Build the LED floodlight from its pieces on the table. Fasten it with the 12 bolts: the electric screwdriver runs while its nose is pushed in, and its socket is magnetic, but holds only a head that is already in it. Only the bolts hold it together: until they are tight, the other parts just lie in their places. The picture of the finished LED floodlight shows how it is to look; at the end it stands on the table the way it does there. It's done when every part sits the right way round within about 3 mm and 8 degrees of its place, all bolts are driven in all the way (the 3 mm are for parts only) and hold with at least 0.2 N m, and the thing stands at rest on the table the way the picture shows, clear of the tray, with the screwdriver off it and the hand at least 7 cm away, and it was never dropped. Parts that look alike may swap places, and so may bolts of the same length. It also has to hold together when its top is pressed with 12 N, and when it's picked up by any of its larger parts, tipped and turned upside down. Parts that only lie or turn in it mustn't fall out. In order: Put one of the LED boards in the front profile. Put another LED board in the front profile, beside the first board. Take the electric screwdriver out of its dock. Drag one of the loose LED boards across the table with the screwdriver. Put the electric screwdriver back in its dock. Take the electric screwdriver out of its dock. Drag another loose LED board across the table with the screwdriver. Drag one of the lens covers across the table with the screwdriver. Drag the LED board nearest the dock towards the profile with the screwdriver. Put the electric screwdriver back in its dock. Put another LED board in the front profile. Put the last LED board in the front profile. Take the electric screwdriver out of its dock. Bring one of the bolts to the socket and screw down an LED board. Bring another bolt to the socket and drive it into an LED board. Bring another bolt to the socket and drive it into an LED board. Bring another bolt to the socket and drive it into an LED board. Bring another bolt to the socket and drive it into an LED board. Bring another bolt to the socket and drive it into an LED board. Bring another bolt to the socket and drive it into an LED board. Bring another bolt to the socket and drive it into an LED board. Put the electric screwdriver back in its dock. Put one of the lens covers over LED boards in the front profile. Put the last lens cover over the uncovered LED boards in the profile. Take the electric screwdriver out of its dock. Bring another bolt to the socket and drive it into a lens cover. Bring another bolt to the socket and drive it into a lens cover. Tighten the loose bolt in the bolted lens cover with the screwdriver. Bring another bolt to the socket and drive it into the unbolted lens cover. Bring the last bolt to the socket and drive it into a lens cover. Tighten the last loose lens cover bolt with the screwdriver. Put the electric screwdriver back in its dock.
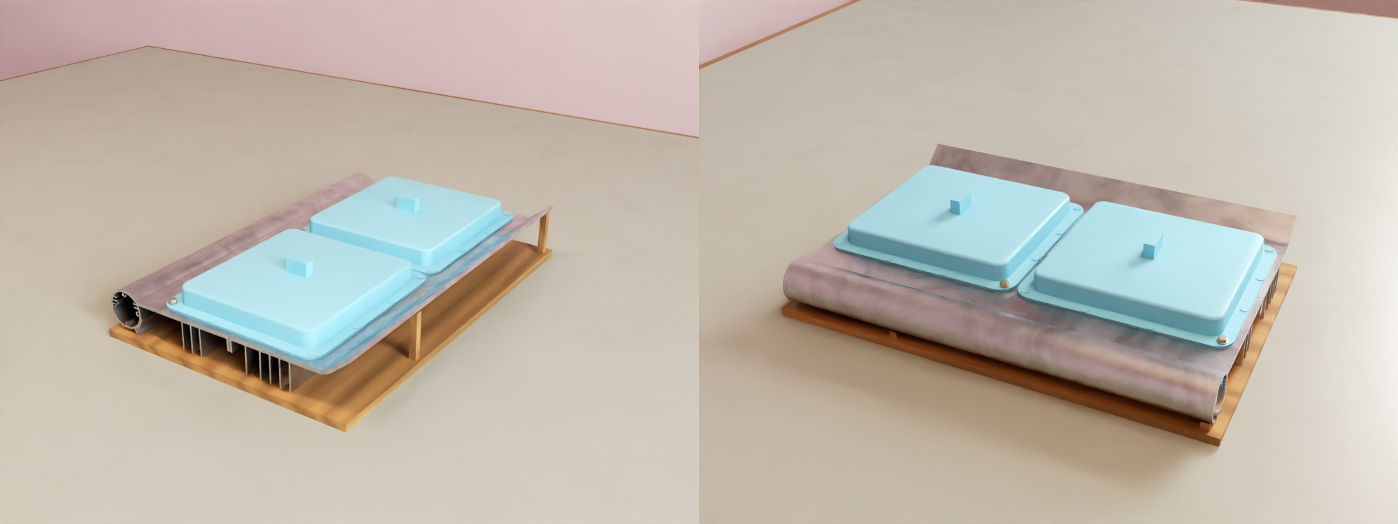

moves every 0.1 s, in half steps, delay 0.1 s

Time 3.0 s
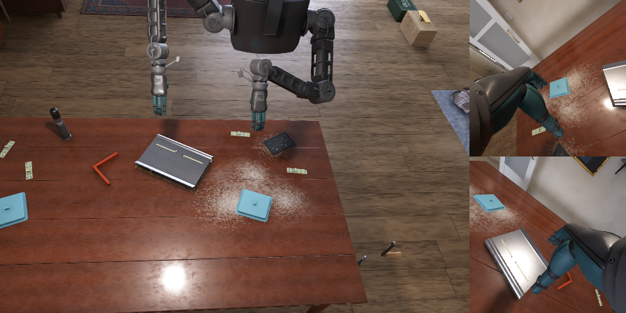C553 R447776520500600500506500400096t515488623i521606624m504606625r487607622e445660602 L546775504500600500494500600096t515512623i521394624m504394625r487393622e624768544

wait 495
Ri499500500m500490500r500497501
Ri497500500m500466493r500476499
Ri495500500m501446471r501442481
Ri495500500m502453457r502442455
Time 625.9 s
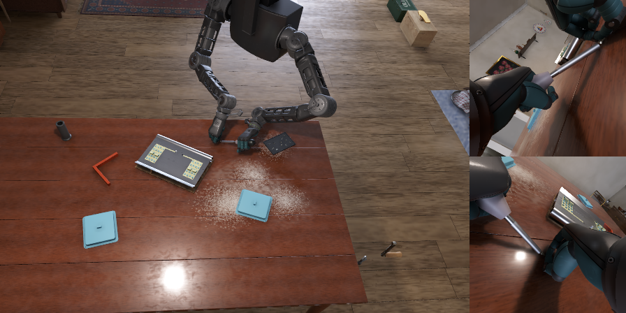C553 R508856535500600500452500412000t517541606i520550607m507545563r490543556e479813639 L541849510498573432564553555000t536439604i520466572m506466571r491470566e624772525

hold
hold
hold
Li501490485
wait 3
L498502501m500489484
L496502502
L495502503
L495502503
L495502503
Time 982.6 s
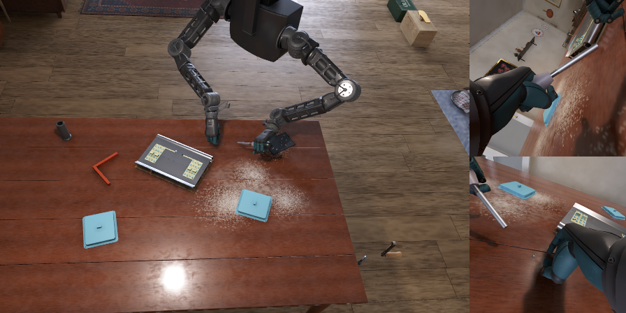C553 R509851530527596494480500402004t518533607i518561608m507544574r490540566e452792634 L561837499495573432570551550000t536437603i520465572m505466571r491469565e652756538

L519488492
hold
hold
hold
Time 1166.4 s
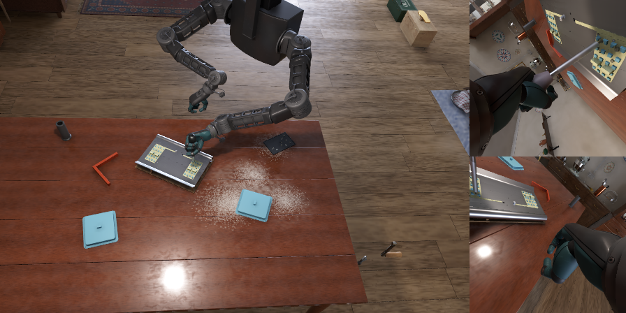C553 R481831561500600500406500466003t518534606i518561608m506543574r490540566e439776632 L477812477475510404596491474000t536437603i519465571m505466571r491469565e591758512

L500504500
L500500500
hold
hold
hold
hold
hold
hold
hold
Li502491486
hold
hold
hold
hold
hold
hold
hold
hold
hold
Lr499488487
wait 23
Li501491486
L502502499
hold
hold
L504502500
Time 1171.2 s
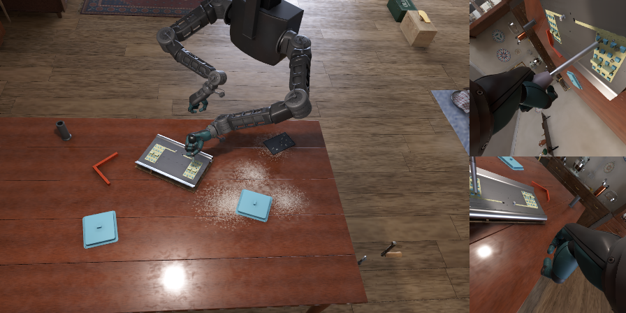C553 R481831561500600500406500466003t518534606i518561608m506543574r490540566e439776632 L478812477475510404596492474000t536437603i519465571m505466571r491469565e592758512

hold
hold
L504502498
hold
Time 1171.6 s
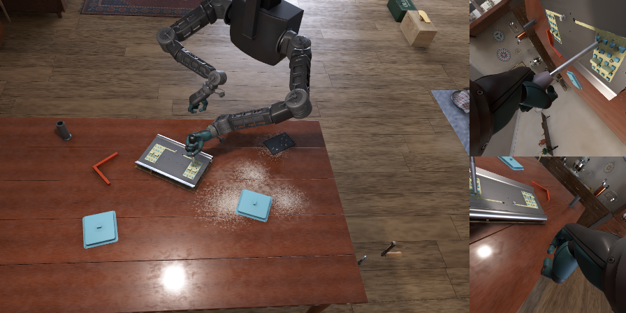C553 R481831561500600500406500466003t518534606i518561608m506543574r490540566e439776632 L478812476475510404596492474000t536437603i519465571m505466571r491470565e592758512

L503500501r500488486
L501502502
L498502501
L496502502
Lr499488487
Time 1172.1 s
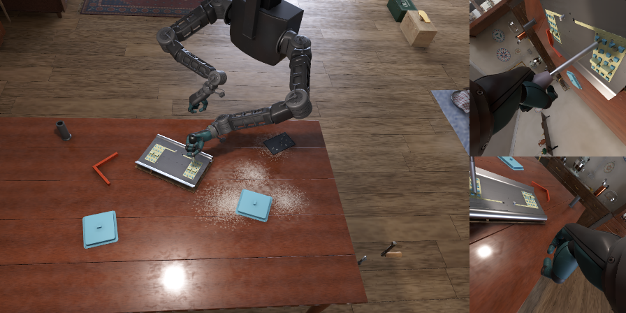C553 R481831561500600500406500466003t518534606i518561608m506543574r490540566e439776632 L478812476475510404596492474000t536437603i519465571m505466571r492470565e592758512

L499502503498500501500
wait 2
L498500501
hold
Lr498488487
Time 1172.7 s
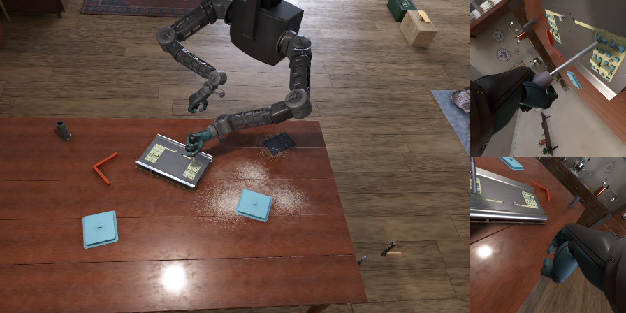C553 R481831561500600500406500466003t518534606i518561608m506543574r490540566e439776632 L478812476475510404596492474000t536437603i519465571m505466571r491469565e592758512

hold
hold
hold
Li502491486
hold
hold
hold
hold
Lr499488486
hold
hold
hold
Lm501487488
hold
hold
hold
hold
Lm500487488
hold
hold
Lm499487488
Lr500488487
hold
hold
hold
hold
Lr499488487
hold
hold
hold
hold
hold
Lr498488487
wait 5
Lm500487488
hold
Li501490486
Lr499488486
L499502503
hold
L496502502
hold
hold
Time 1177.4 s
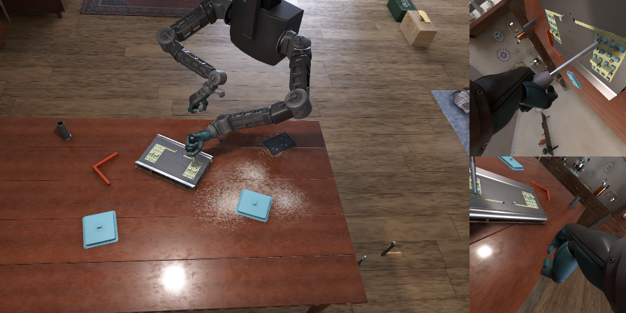C553 R481831561500600500406500466003t518534606i518561608m506543574r490540566e439776632 L478812477475510404596492474000t536437603i519465571m505466571r491470565e592758512

L497500499m501487488
L499500498
L502500499
Lr500488486
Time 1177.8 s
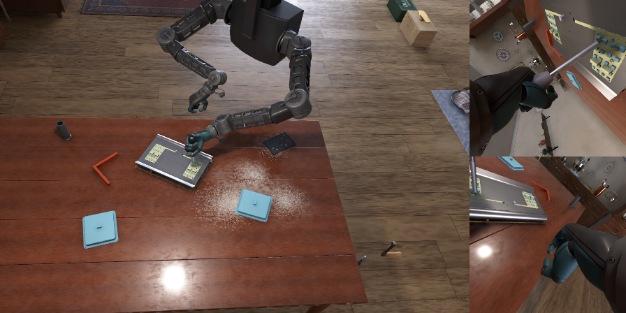C553 R481831561500600500406500466003t518534606i518561608m506543574r490540566e439776632 L478812476475510404596491474000t536437603i519465571m506466571r491470565e592758512

L503502501
L502502504
L500502504m500487488
L498502505
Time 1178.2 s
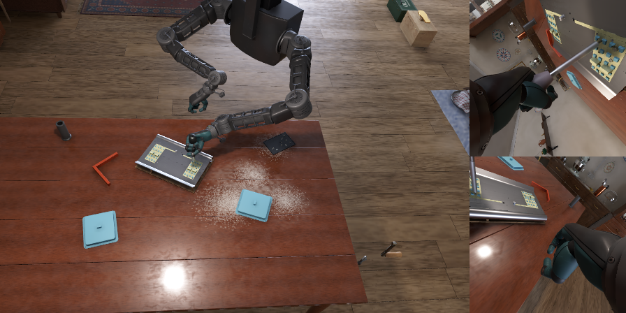C553 R481831561500600500406500466003t518534606i518561608m506543574r490540566e439776632 L478812477475510404596492474000t536437603i519465571m506466571r492470565e592758512

L497502506m499487488
L496502505r499488487
L494502501
L495502498
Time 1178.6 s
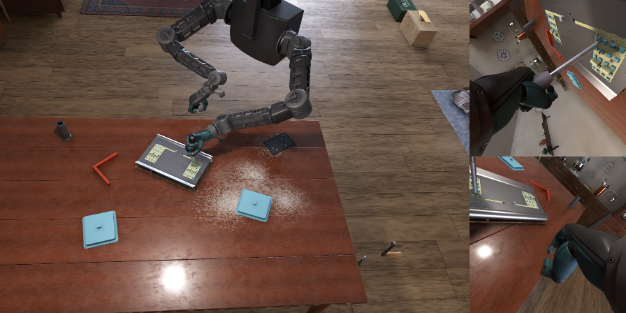C553 R481831561500600500406500466003t518534606i518561608m506543574r490540566e439776632 L478812477475510404596491474000t536437603i519465571m505466571r491470565e592758512

L498502496
L501500497i502490486r499488487
L503500496
L505500497
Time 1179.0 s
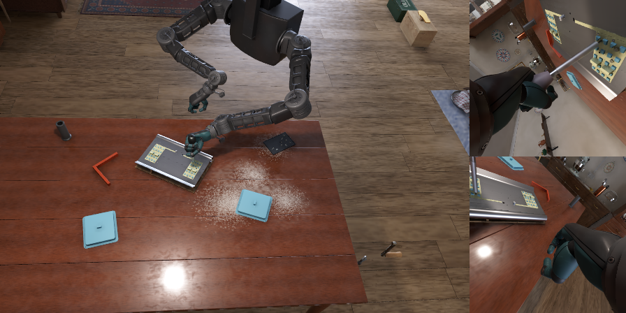C553 R481831561500600500406500466003t518534606i518561608m506543574r490540566e439776632 L477812476475510404596492474000t536437603i520465571m505466571r491469565e592758512

L506500499r498488487
L505502502
L503502505
L501502506
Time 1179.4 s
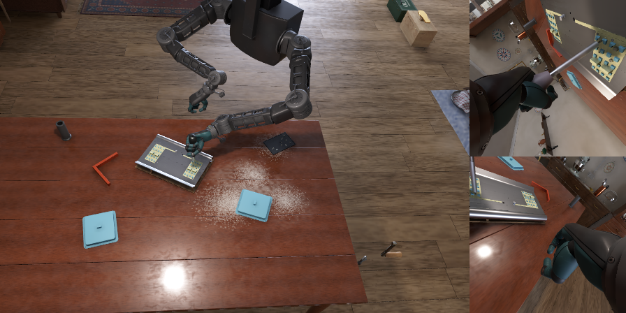C553 R481831561500600500406500466003t518534606i518561608m506543574r490540566e439776632 L478812476475510404596492474000t536437603i520465571m505466571r491470565e592758512

L498502508
L495502507
L495502503
L499502498
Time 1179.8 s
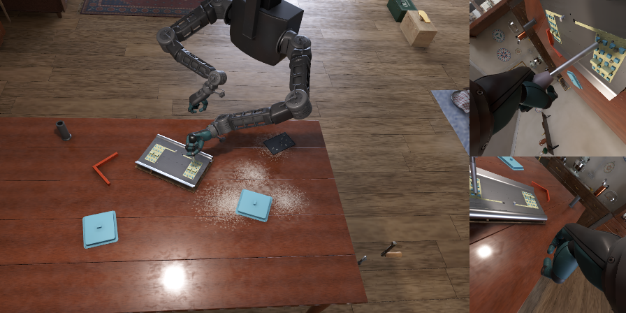C553 R481831561500600500406500466003t518534606i518561608m506543574r490540566e439776632 L478812477475509404596492475000t536437603i520465571m505466571r491470565e592759512

L501502497
Lr499488486
hold
hold
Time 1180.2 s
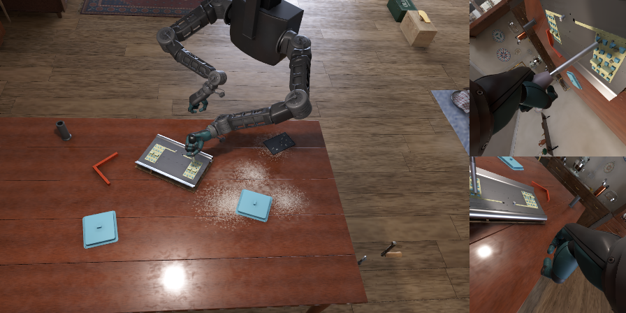C553 R481831561500600500406500466003t518534606i518561608m506543574r490540566e439776632 L478812477475510404596492474000t536437603i520465571m505466571r492470565e592759512

hold
Lm501487488
hold
hold
Lr499488487
hold
Lm500487488
hold
hold
Lm499487488
hold
hold
hold
hold
hold
hold
Lr500488486
hold
hold
Lm500487488
hold
hold
Lr499488486
hold
hold
hold
hold
Lr498488487
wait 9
Lr499488486
hold
Lm501487488
hold
hold
hold
Lm500487488
hold
hold
L501502497
L504502498m499487488
L504502500
L505502502r499487487
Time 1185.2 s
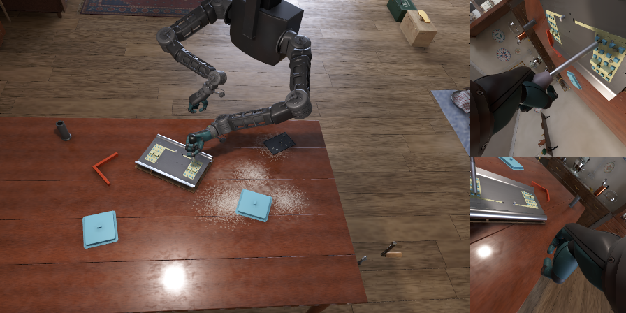C553 R481831561500600500406500466003t518534606i518561608m506543574r490540566e439776632 L478812477475510404596492474000t536437603i520465571m505466571r491470565e593759512

L503502505
L501502506
L498502505
L496504505
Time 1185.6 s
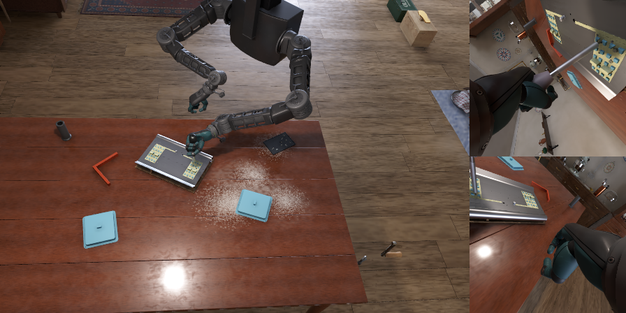C553 R481831561500600500406500466003t518534606i518561608m506543574r490540566e439776632 L478812477475510404596492475000t536437603i520465571m505466571r491470565e593759512

L494504501
L493502499
L495500498
L498500496e496496500
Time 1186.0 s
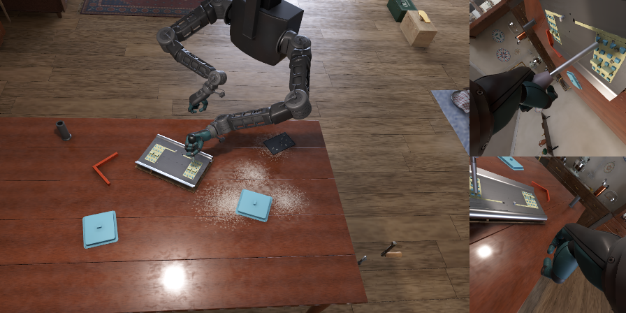C553 R481831561500600500406500466003t518534606i518561608m506543574r490540566e439776632 L477812477475510404596491474000t536437603i520465571m505466571r491469565e592759512

L502500495m500487488
L504500495
L508500498r499488486
L508502502
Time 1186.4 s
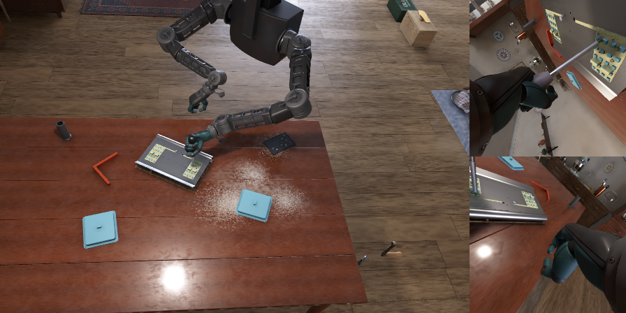C553 R481831561500600500406500466003t518534606i518561608m506543574r490540566e439776632 L478812476475511404596492474000t536437603i520465571m505466571r491469565e592758512

L506502503
L501502506
L499502510
L496502509
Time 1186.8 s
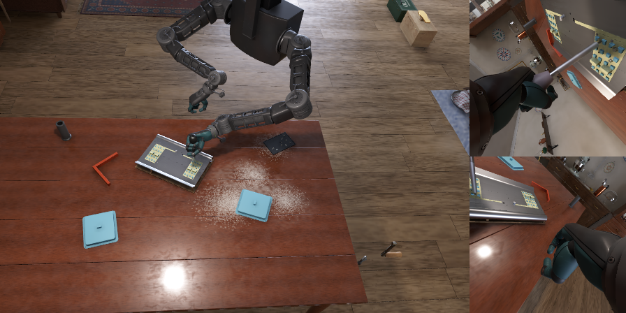C553 R481831561500600500406500466003t518534606i518561608m506543574r490540566e439776632 L478812477475510404596492475000t536437603i520465571m505466571r491470565e593758512

L491502505
L492500498
L493500495
L494500494
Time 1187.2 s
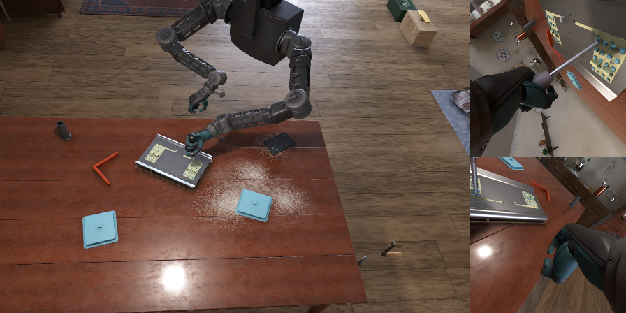C553 R482831561500600500406500466003t518534606i518561608m506543574r490540566e439776632 L477812477475510404596491474000t536437603i520465571m505466571r491470565e591758512

L498500492
L502498495
L504498500
L504500503m501487488
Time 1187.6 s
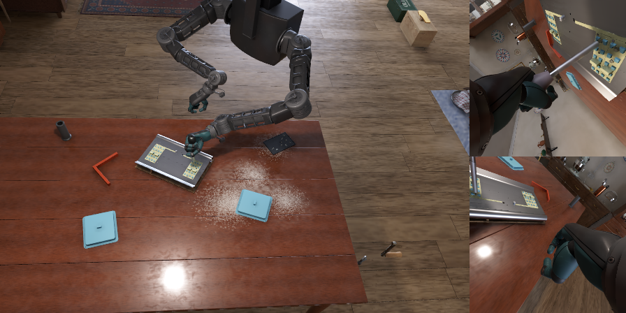C553 R481831561500600500406500466003t518534606i518561608m506543574r490540566e439776632 L478812476475511404596491474000t536437603i520465571m505466571r491470565e592758512

L501500502
hold
hold
Lm500487488
hold
hold
hold
Lm499487488
hold
hold
hold
hold
hold
hold
hold
Li501490487
hold
hold
hold
Lm500487488
hold
hold
hold
hold
hold
hold
Li502490486
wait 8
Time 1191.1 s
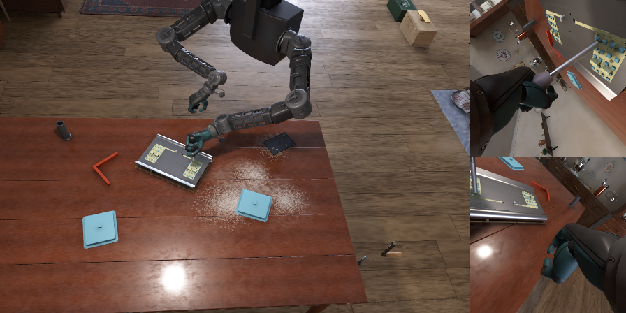C553 R481831561500600500406500466003t518534606i518561608m506543574r490540566e439776632 L478812477475510404596492474000t536437603i520465571m505466571r491470565e592758512

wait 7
Lm501487488
hold
hold
L500498500m500487488r498488487
L501494502
L501490502
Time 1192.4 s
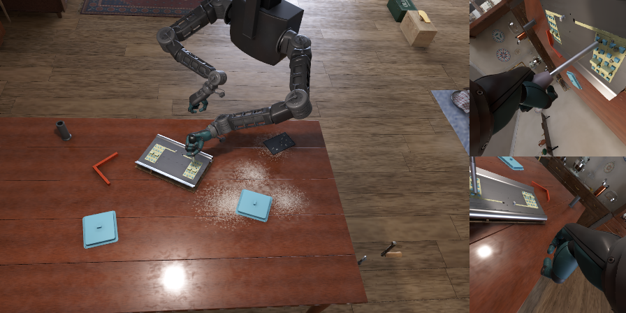C553 R481831561500600500406500466003t518534606i518561608m506543574r490540566e439776632 L478812477475510404596492474000t536437603i520465571m506466571r491470565e592758512

L498486501
L497486499
L499492498m499487488
hold
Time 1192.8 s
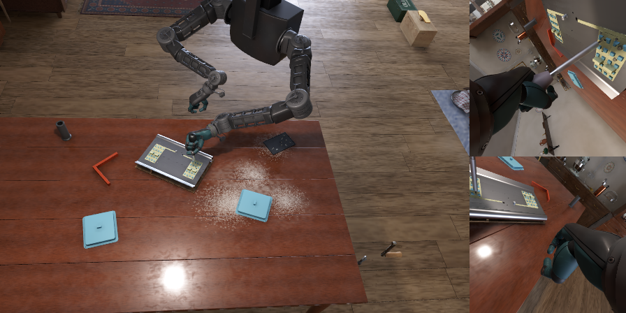C553 R481831561500600500406500466003t518534606i518561608m506543574r490540566e439776632 L478810477475509404596492474000t536437603i520465571m506466571r491470565e593758512

hold
Lr499488487
hold
hold
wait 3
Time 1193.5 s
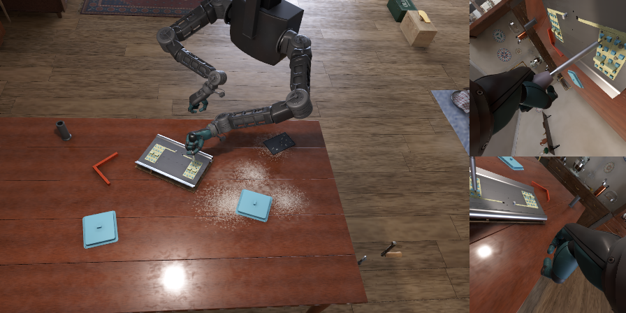C553 R481831561500600500406500466003t518534606i518561608m506543574r490540566e439776632 L478810477475509404596492474000t536437603i520465571m505466571r491470565e593758512

hold
hold
Lm500487488
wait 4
Lr499487487
hold
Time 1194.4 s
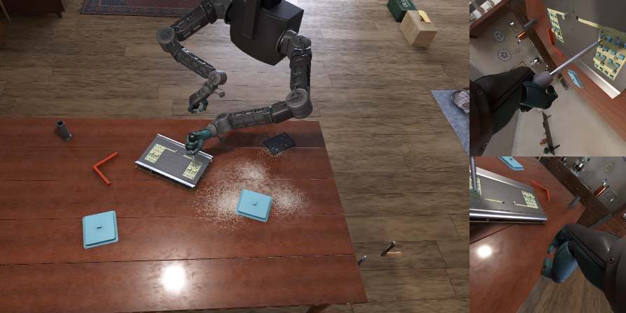C553 R481831561500600500406500466003t518534606i518561608m506543574r490540566e439776632 L478810477475509404596492474000t536437603i520465571m505466571r491469565e593758512

hold
hold
hold
hold
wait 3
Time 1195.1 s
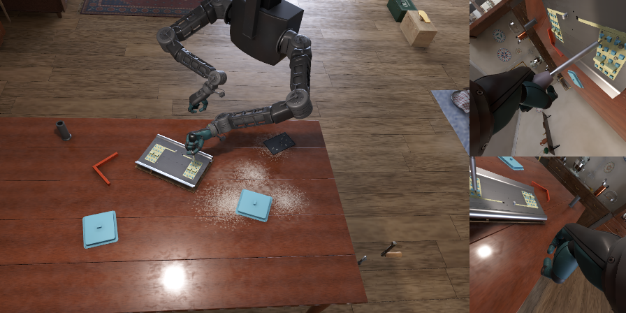C553 R481831561500600500406500466003t518534606i518561608m506543574r490540566e439776632 L478810477475509404596492474000t536437603i520465571m505466571r491469565e593758512

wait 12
Lr499488486
hold
hold
L500502500
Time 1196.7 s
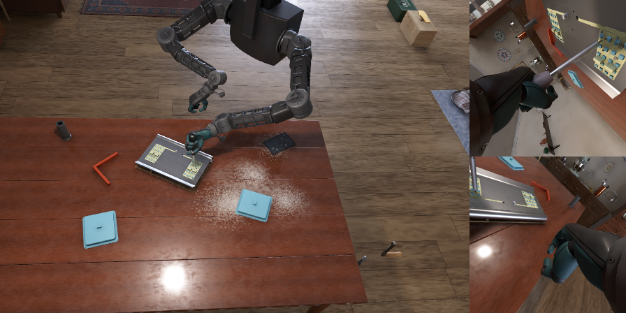C553 R481831561500600500406500466003t518534606i518561608m506543574r490540566e439776632 L478810477475509404596492474000t536437603i520465571m505466571r491470565e593758512

L499506498e493500499
L499506498500498500500
L500502500
L498502501
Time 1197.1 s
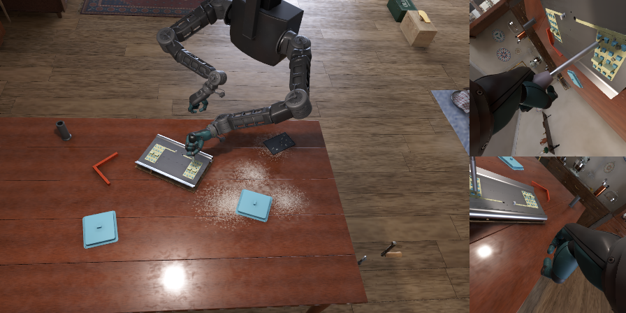C553 R481831561500600500406500466003t518534606i518561608m506543574r490540566e439776632 L478811477476508403597492475000t536437603i520465571m505466571r491470565e592758512

hold
L500502500
L500502500
L502504499
hold
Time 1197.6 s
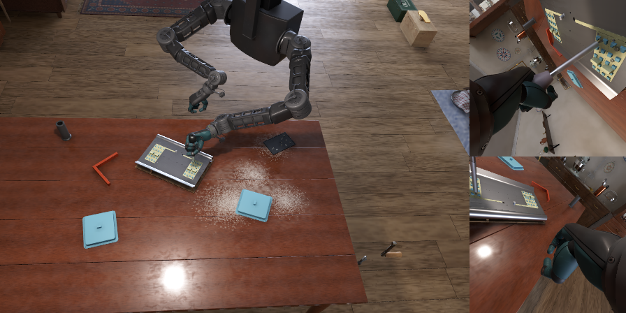C553 R481831561500600500406500466003t518534606i518561608m506543574r490540566e439776632 L478811477476508403597492475000t536437603i520465571m505466571r491470565e592759512

L500498500
hold
hold
hold
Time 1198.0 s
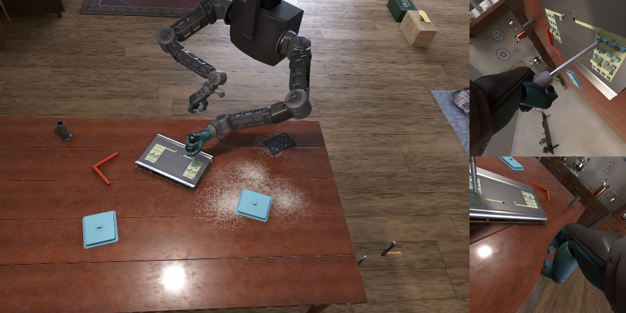C553 R481831561500600500406500466003t518534606i518561608m506543574r490540566e439776632 L478811477476509403597492475000t536437603i520465571m505466571r491470565e592758512

hold
hold
hold
hold
hold
Lr499488487
Li501490486
hold
hold
hold
hold
hold
hold
Lr498488487
hold
hold
hold
hold
hold
hold
hold
Lr499488487
hold
hold
hold
hold
Li502491486
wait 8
Lr499488487
hold
L500500500
L500502500
hold
L500504500
L501504502
